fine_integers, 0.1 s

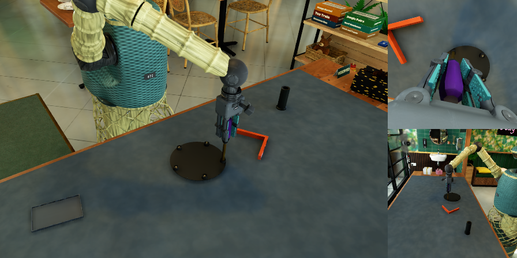R 777 -20 149, -2 1 -100, 6 -100 -1, 28. Camera 1401 -633 830, -63 48 -61, 58 81 3
77703,-2006,14920,-31307,-930,275,2771

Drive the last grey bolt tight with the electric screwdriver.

77678,-2049,14451,-31279,-923,289,28
